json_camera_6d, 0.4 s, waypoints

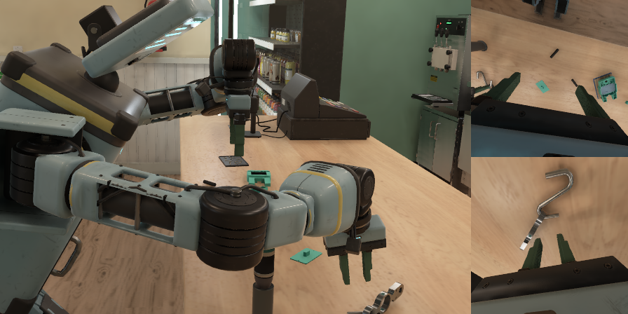R 239 235 1048, 15 89 43, -99 16 2, 30. L 3 -29 1240, -2 97 25, -9 -25 96, 110. Base. Camera 578, 2 -97 -26
{"right": {"position": [0.239, 0.235, 1.048], "rotation": [0.051, 0.428, -0.902, -0.987, 0.162, 0.020], "gripper": 0.030}, "left": {"position": [0.003, -0.029, 1.240], "rotation": [-0.996, 0.003, -0.094, -0.092, -0.254, 0.963], "gripper": 0.110}, "base": [0.000, 0.000, 0.000]}

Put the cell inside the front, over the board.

{"right": {"position": [0.259, 0.254, 1.041], "rotation": [-0.528, 0.500, -0.686, -0.825, -0.108, 0.555], "gripper": 0.030}, "left": {"position": [0.003, -0.029, 1.240], "rotation": [-0.996, 0.003, -0.094, -0.092, -0.255, 0.963], "gripper": 0.110}, "base": [0.000, 0.000, 0.000]}
